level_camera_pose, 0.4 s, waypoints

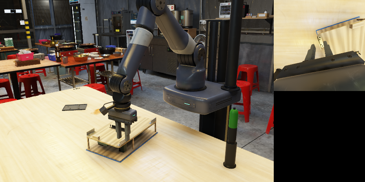R -69 472 923, -1 100 1, -83 -1 56, 30. Base. Camera 1332, -1 29 96, 100 3 0
R483618481499600501417499556030 B500500500

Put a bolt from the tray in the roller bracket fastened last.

R483610481
